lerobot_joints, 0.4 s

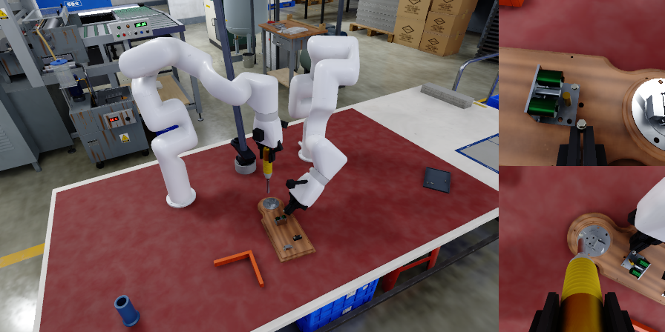R joints 16 -24 38 132 14 68 112, 262 -12 245, 1 -1 -100, 92 39 1, 34. L joints 18 12 14 145 98 37 -150, 367 26 42, 0 -74 -67, -100 0 0, 2. Camera 1057 -404 858, -74 30 -60, 41 91 -6
{"right_j1.pos": 15.6, "right_j2.pos": -23.7, "right_j3.pos": 37.5, "right_j4.pos": 132.3, "right_j5.pos": 14.4, "right_j6.pos": 67.6, "right_j7.pos": 112.3, "right_grip.pos": 38, "left_j1.pos": 18.1, "left_j2.pos": 12.4, "left_j3.pos": 13.6, "left_j4.pos": 145.4, "left_j5.pos": 98.4, "left_j6.pos": 37.4, "left_j7.pos": -149.8, "left_grip.pos": 2}

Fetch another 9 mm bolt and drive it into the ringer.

{"right_j1.pos": 15.5, "right_j2.pos": -23.5, "right_j3.pos": 37.5, "right_j4.pos": 131.7, "right_j5.pos": 14.2, "right_j6.pos": 68.0, "right_j7.pos": 112.4, "right_grip.pos": 23, "left_j1.pos": 17.8, "left_j2.pos": 8.7, "left_j3.pos": 13.6, "left_j4.pos": 147.1, "left_j5.pos": 96.5, "left_j6.pos": 38.3, "left_j7.pos": -147.0, "left_grip.pos": 0}
